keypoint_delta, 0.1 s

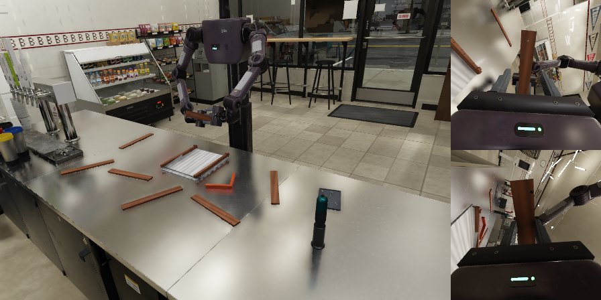R -127 569 1727, 72 -15 -67, 19 -89 41, 37. L -143 500 1582, -72 16 67, 18 -89 41, 62. Base. Camera 751, -2 42 91, 100 6 0

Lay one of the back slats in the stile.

R500500500503491503499508496 L501500500 B500500481
